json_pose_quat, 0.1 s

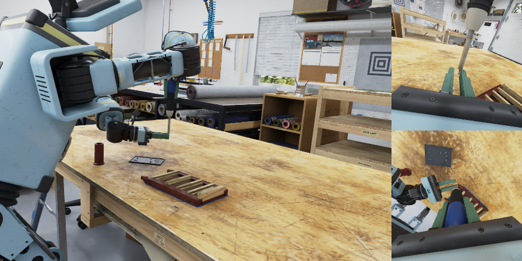R 533 -50 324, -1 -1 -100, 87 -49 0, 32. L 526 -41 152, 87 -49 -7, -49 -87 2, 14. Base. Camera -310 -1119 447, 67 72 -19, 74 -67 6
{"right": {"position": [0.533, -0.050, 0.324], "rotation": [0.002, 0.864, 0.504, -0.008], "gripper": 0.032}, "left": {"position": [0.526, -0.041, 0.152], "rotation": [0.180, 0.709, -0.179, 0.658], "gripper": 0.014}, "base": [0.000, 0.000, 0.000]}

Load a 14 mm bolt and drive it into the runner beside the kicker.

{"right": {"position": [0.533, -0.049, 0.325], "rotation": [-0.001, 0.864, 0.504, -0.003], "gripper": 0.000}, "left": {"position": [0.525, -0.042, 0.153], "rotation": [0.181, 0.707, -0.179, 0.659]}}
